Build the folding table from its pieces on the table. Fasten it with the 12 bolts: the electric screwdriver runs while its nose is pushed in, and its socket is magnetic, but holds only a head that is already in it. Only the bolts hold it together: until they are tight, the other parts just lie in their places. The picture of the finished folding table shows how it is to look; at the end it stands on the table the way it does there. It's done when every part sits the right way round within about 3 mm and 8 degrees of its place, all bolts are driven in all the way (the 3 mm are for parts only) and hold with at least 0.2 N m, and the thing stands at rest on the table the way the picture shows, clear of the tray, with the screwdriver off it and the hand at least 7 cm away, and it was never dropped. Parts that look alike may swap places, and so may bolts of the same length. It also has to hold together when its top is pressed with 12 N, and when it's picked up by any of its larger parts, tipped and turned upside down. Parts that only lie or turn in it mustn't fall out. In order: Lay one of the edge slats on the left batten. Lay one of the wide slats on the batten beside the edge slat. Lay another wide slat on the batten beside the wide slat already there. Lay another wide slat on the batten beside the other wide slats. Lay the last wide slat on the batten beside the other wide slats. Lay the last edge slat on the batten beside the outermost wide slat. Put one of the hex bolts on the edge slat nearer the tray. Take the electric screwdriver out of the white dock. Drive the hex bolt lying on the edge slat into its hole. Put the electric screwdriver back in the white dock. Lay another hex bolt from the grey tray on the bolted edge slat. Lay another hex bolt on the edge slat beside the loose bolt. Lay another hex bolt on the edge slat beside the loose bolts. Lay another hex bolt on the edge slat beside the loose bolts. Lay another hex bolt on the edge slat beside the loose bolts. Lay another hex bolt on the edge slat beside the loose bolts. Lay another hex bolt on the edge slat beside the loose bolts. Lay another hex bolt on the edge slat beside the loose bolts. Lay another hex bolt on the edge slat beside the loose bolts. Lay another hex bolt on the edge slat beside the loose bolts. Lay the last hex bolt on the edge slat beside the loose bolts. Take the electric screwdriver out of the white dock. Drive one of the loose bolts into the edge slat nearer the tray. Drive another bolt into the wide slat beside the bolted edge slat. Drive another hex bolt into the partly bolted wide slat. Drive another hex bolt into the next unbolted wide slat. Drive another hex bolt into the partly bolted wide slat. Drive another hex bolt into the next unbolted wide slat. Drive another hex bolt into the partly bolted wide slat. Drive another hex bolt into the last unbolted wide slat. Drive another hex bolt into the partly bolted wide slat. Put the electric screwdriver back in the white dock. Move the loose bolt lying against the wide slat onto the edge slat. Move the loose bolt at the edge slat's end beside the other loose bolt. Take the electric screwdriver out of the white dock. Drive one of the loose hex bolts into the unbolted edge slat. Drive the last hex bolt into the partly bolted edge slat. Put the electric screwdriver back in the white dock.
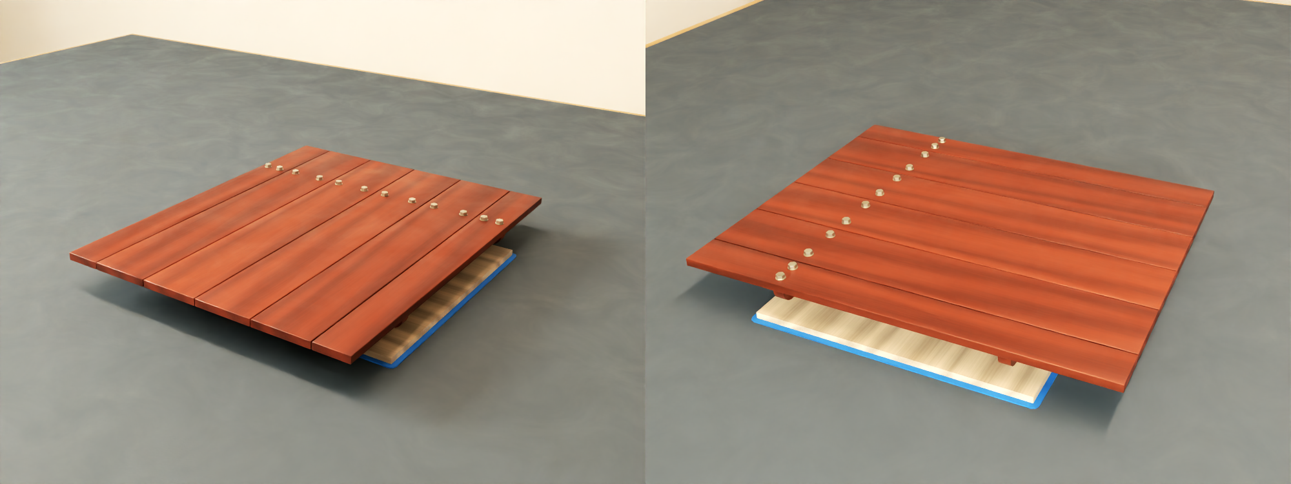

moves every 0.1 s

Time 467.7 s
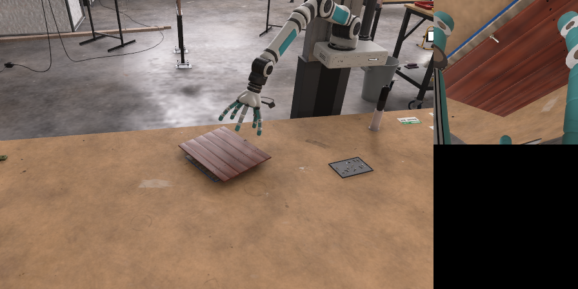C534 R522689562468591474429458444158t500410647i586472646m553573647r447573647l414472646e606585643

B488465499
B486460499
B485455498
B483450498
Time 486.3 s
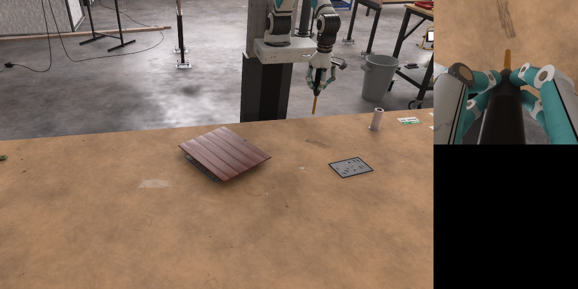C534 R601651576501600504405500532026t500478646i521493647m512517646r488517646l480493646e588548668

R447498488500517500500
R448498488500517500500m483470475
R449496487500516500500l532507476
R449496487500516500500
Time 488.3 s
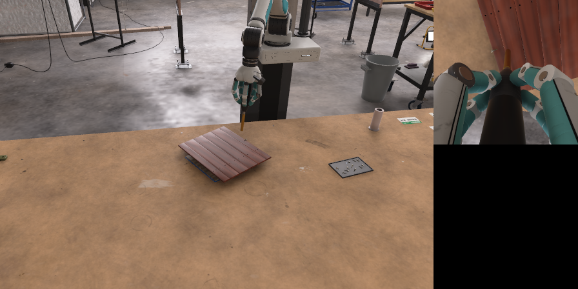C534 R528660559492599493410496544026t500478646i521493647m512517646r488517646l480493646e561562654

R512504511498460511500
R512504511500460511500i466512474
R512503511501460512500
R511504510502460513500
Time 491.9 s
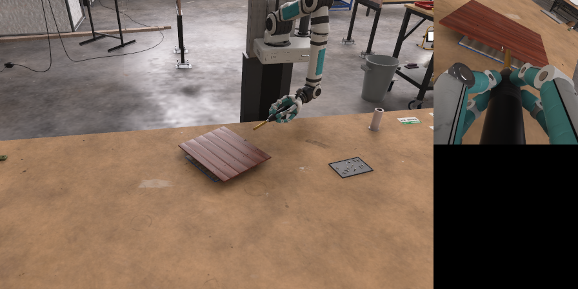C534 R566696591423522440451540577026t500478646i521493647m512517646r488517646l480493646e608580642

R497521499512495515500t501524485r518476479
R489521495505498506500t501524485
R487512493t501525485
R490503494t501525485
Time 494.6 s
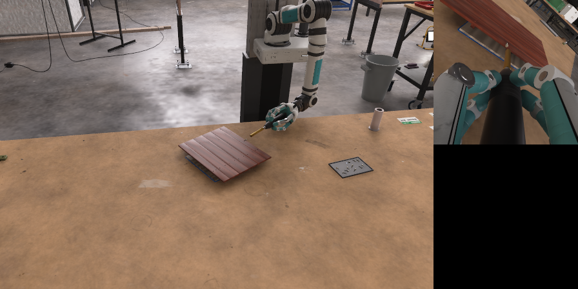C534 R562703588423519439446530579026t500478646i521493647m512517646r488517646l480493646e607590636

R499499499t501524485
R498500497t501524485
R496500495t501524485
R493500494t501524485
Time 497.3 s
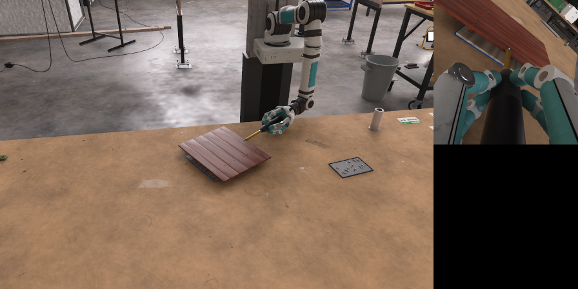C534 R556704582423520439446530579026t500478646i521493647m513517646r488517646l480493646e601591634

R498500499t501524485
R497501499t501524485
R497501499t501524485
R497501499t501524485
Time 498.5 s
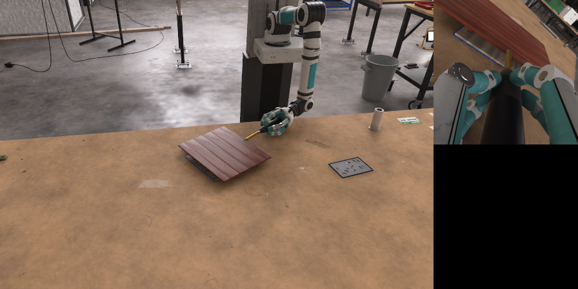C534 R555705582423518439445530578026t500478646i521492647m513517646r488517646l480494646e600593633

R499499500t501524486r517476481
R501497502t501524486
R502496503t501524486
R503495504t501524485l530506479
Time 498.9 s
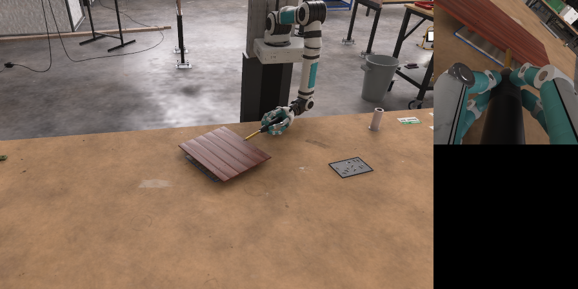C534 R556705582423519439446530578026t500478646i521492647m513517646r488517646l480493646e601592634

R504495505t501524485
R506496507t501524485
R509497508t501524485
R511497509t501524485i467514474
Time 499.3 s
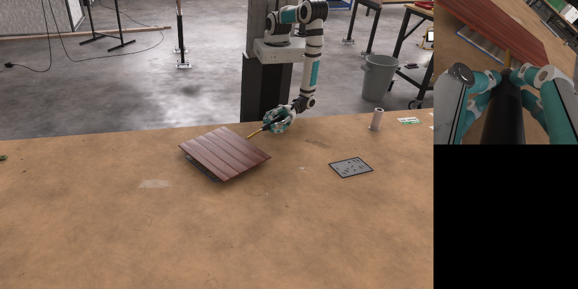C534 R559704585423520439446530579026t500478646i521492647m513517646r488517646l480493646e604590635

R511498508t501524485
R508498507t501524485
Rt501524485
Rt501524485
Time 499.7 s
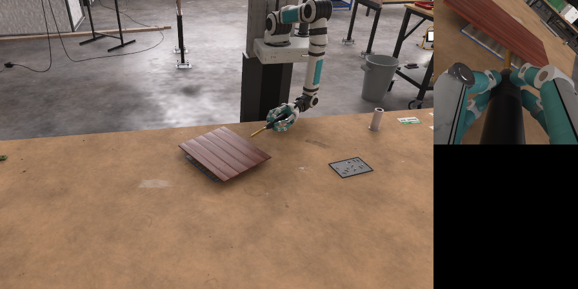C534 R563703587423520439446530578026t500478646i521493647m513517646r488517646l480493646e607590636

R499499501t501524485
Rt501524485
Rt501524485
Rt501524485
Rt501524485m484469475l530506480
Rt501524485
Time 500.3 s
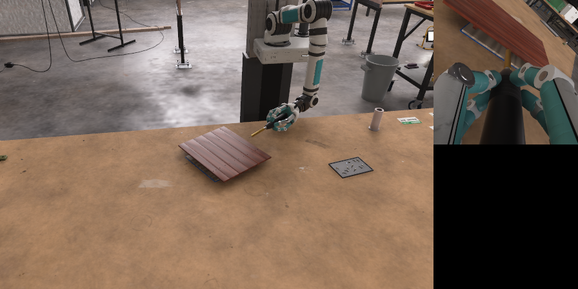C534 R563703587423520439446530579026t500478646i521493647m513517646r488517646l480493646e607590636

Rt501524485
Rt501524485
Rt501524485
Rt501524485
Rt501524485
Rt501524485
Rt501524485
Rt501524485
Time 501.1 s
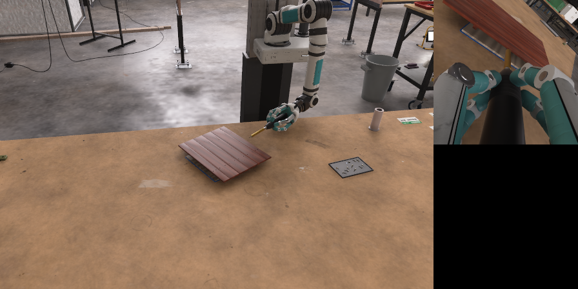C534 R563703587423520439446530579026t500478646i521493647m513517646r488517646l480493646e607590636

Rt501524485
Rt501524485
R499497500497501497500t501524485
R498494498493502491500t501524485
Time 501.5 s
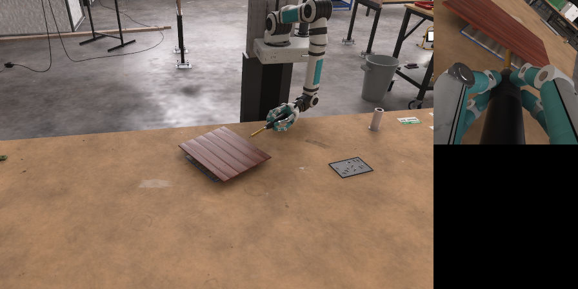C534 R563703587423520439447534578026t500478646i521493647m513517646r488517646l480493646e607590637

R497490496488505484500t501524485
R495487494482507477500t501524485
R494484493478510472500t501525485
R494483492477512470500t501525485
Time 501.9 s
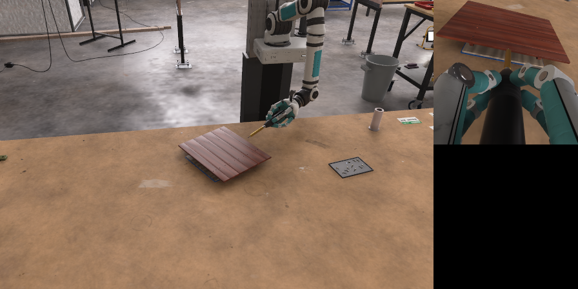C534 R561698584425531442475568569026t500478646i521493647m513517646r488517646l480493646e603581640

R495482492476513470500t501525485
R495482493476514470500t501524485r518477481
R495482493477515470500t501524485
R496482493477517470500t501525484l529507480
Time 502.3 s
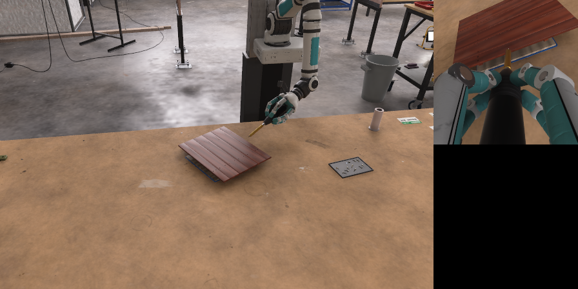C534 R559691581429544445523589541026t500478646i521493647m513517646r488517646l480493646e597569646

R495483492478518470500t501525484
R495483492478519471500t501525484
R495482492479520472500t501524485
R496481492479522472500t501524485
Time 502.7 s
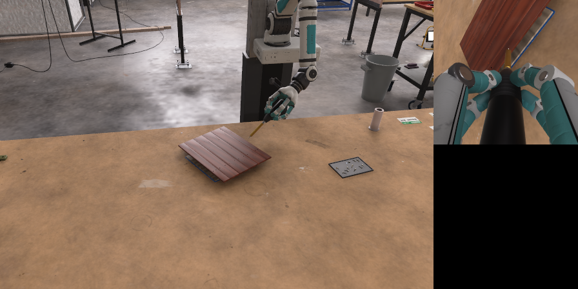C534 R558685577435556449565576500026t500478646i521493647m513517646r488517646l480493646e592560653

R495481491480523472500t501525485m484468474
R495483492481524473500t501525484r517477481
R494484492481525474500t501524485
R494484492482526474500t501524485
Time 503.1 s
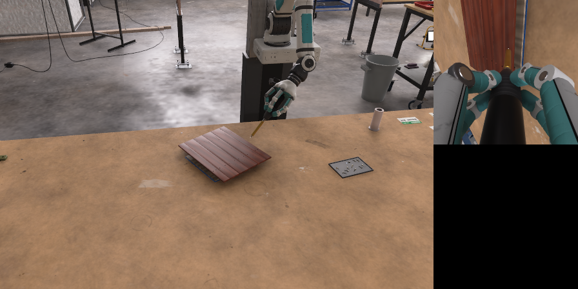C534 R556679573441567454580540455026t500478646i521493647m513517646r488517646l480493646e587554659

R494484492482526475500t501524485
R494485493483527476500t501524485
R493486492484529476500t501524485
R494487491485530476500t501524485
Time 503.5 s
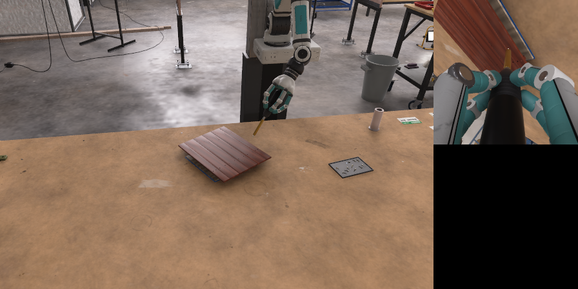C534 R554673569449576460560497420026t500478646i521493647m513517646r488517646l480493646e584551663

R494488491486530477500t501524485
R494489491486531478500t501524485
R494490491487532478500t501524485
R494491491488533479500t501524485
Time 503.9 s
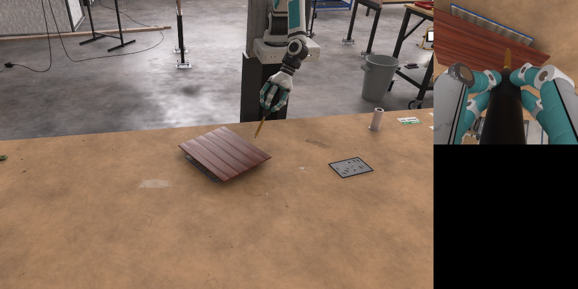C534 R553670565458584466512468406026t500478646i521493647m513517646r488517646l480493646e580550664

R493491492489534480500t501524485
R493492491490534481500t501524485
R493492491491534481500t502524485
R494493491492535482500t502524485
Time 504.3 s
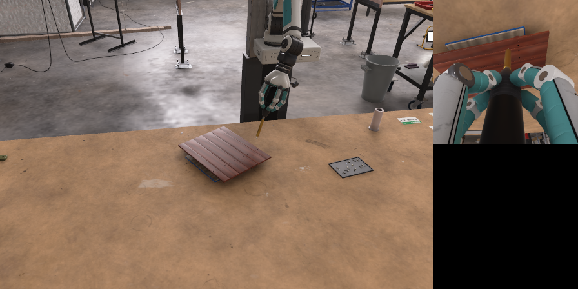C534 R550667561467591473455460420026t500478646i521493647m513517646r488517646l480493646e577552662

R494494491493536483500t502524485
R494495490493537484500t502524485
R494495490494537484500t502524485
R494496491496537485500t502524485
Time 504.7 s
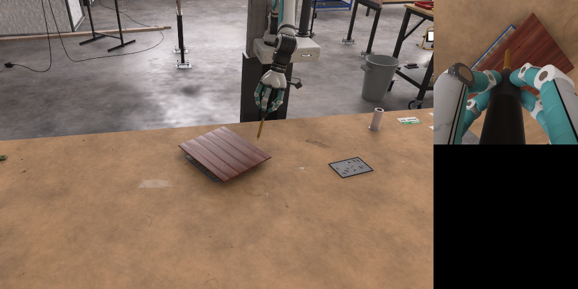C534 R548666557477595481413471461026t500478646i521493647m513517646r488517646l480493646e574555658

R494496490497538486500t502524485
R494496490497539487500t502524485
R493496490498539488500t502524485
R493496490500539489500t502524485
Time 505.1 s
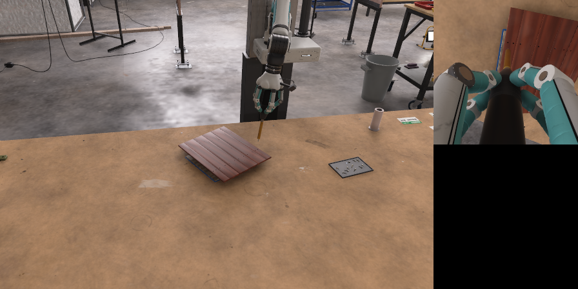C534 R546665552487598489402489517026t500478646i521493647m513517646r488517646l480493646e570561652

R493496490501539489500t502524485i466513474
R493497490501539490500t502524485
R493497491502539491500t502524485
R493496491504540492500t502524485
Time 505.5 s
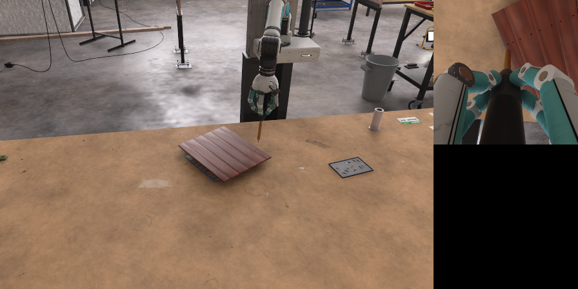C534 R543664548497600497427500568026t500478646i521493647m513517646r488517646l480493646e566569646

R494498491505539493500t502524485
R494503492505536494500t502524485r518478482l529507481
R496509495504526496500t502524485
R498514498502512498500t502524485
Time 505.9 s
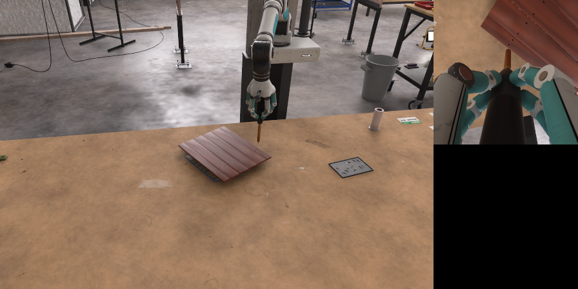C534 R542667544506600504464498593026t500478646i521493647m513517646r488517646l480493646e562580639

R500512500t502524485
Rt502524485
Rt502524485
Rt502524485
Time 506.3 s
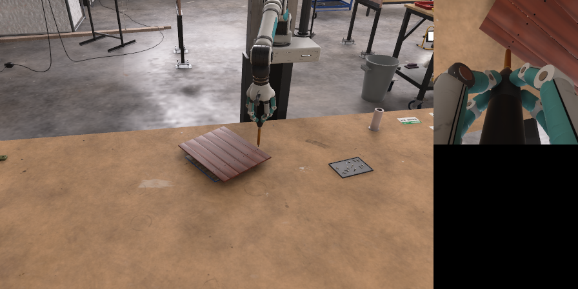C534 R541670544506600504464498593026t500478646i521493647m513517646r488517646l480493646e562582638

Rt502524485
Rt502524485r517478482
Rt502524485
Rt502524485
Rt502524485
Rt502524485i467514474
Rt502524485
R500500501t502524485
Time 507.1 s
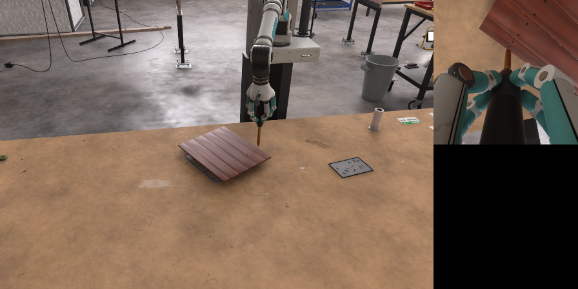C534 R541670544506600504464499593026t500478646i521493647m513517646r488517646l480493646e562582638

R499503500t502524485
R499504500t502524485l528506481
R499502501t502524485
R500501501t502524485
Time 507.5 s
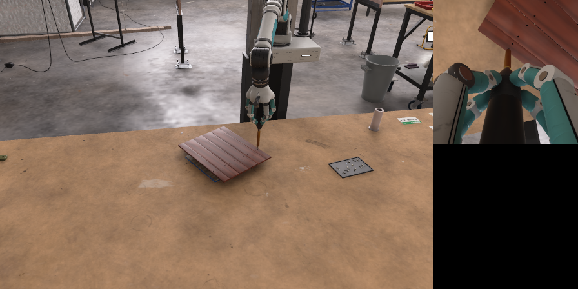C534 R541672544506600504464498593026t500478646i521493647m513517646r488517646l480493646e562583638

R500501501t502524485
R501502501t502524485
R501503501t502524485
Rt502524485
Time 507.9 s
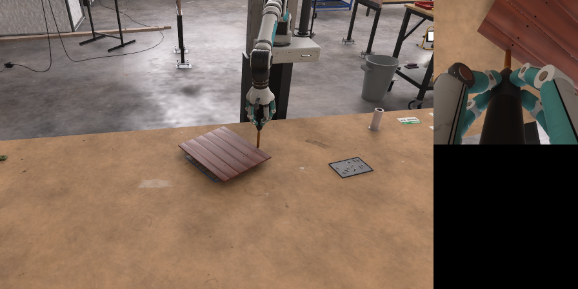C534 R541674544506600504464498593026t500478646i521493647m513517646r488517646l480493646e562583637

R500499502t502524485
R500498502t502524485
Rt502524485
R500498501t502524485
Rt502524485
Rt502524485
Rt502524485
R500498501t502524485
R499498501t502524485
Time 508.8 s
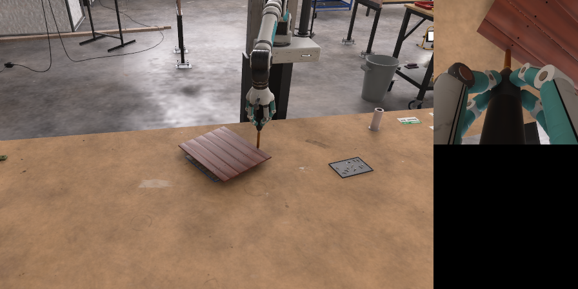C534 R541674544506600504464499593026t500478646i521493647m513517646r488517646l480493646e561583637

Rt502524485
R499498501t502524485
R500500501t502524485
R500504501t502524485
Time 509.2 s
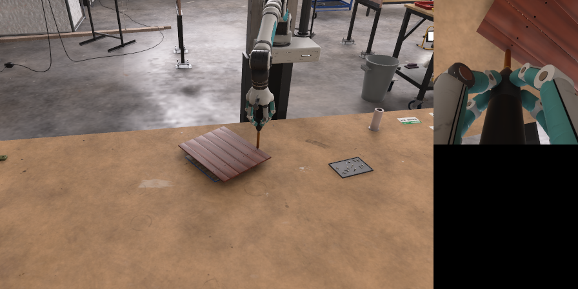C534 R541674544506600504464499593026t500478646i521493647m513517646r488517646l480493646e561584637

R500505501t502524485
R500505502t502524485
R500505502t502524485
R501505502t502524486l528507482
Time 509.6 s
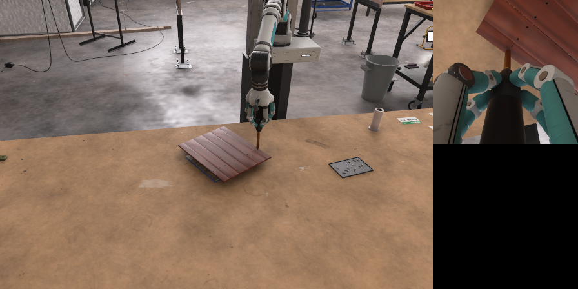C534 R541675544506600504464499593026t500478646i521493647m513517646r488517646l480493646e561584637

R501505502t502524486
R501505502t502524485
R500506502t502524485
R501506503t502524485
